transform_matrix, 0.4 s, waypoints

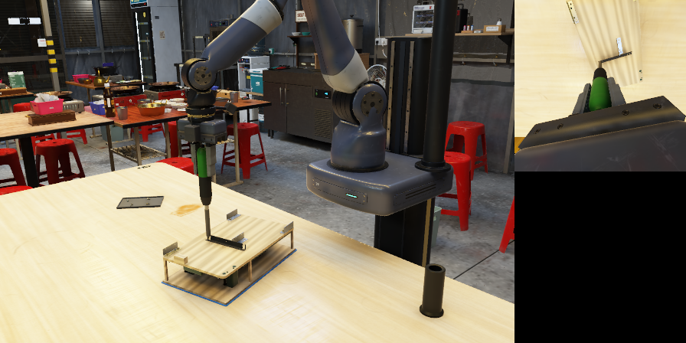R 467 -119 1013, 0 0 -100, -33 94 0, 30. Base. Camera 1016 822 1332, -57 -77 -29, -79 61 -3
matrix: -0.944 -0.329 0.005 0.467 -0.329 0.944 -0.002 -0.119 -0.004 -0.003 -1.000 1.013; gripper: 0.030
base: 0.000 0.000 0.000

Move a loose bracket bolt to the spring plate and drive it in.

matrix: -0.944 -0.329 0.005 0.470 -0.329 0.944 -0.002 -0.119 -0.004 -0.003 -1.000 1.014; gripper: 0.000
